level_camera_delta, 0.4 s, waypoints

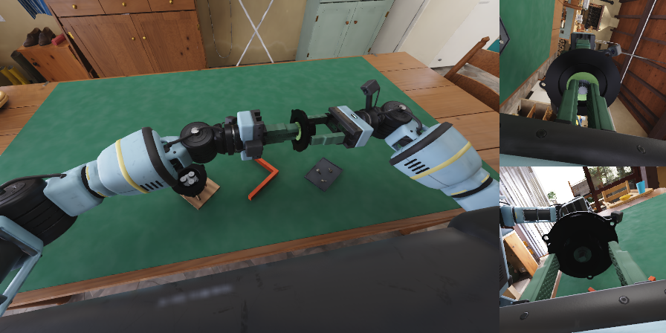R 138 293 309, -98 -1 -18, -18 16 97, 66. L 96 291 302, 98 1 18, 1 -100 0, 13. Head -10 55. Camera 497, 0 82 57, 100 0 0

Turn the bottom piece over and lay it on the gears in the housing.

R499500500500500500460 L500499500500500500495 E500500
